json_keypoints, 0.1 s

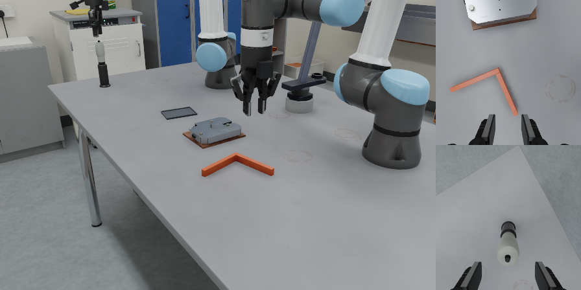R 496 -698 238, 2 -1 -100, -50 -86 0, 62. L 408 241 171, 0 0 -100, -98 17 0, 31. Camera 982 944 498, -50 -75 -44, -83 55 -1
{"right": {"points": [493.8, -696.6, 358.3, 517.1, -662.7, 238.3, 475.9, -733.7, 238.3]}, "left": {"points": [408.3, 240.9, 291.5, 382.7, 245.8, 171.5, 433.4, 236.9, 171.4]}}

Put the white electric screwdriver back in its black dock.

{"right": {"points": [495.0, -697.6, 368.3, 517.9, -663.3, 248.3, 476.7, -734.3, 248.2]}, "left": {"points": [408.2, 241.0, 291.5, 382.4, 245.9, 171.5, 433.7, 236.9, 171.5]}}
